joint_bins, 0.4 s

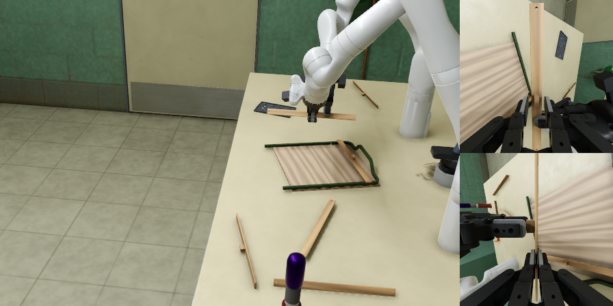R joints -21 30 -35 122 -52 36 34, 401 -79 181, 0 71 -71, -1 -71 -71, 3. L joints 19 31 -2 108 -66 45 31, 451 -37 192, 0 -71 -71, 0 -71 71, 26. Camera 543 1535 884, 9 -87 -48, -99 -12 3

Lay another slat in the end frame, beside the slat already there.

128 128 128 128 128 128 128 0 135 131 134 127 124 130 129 77
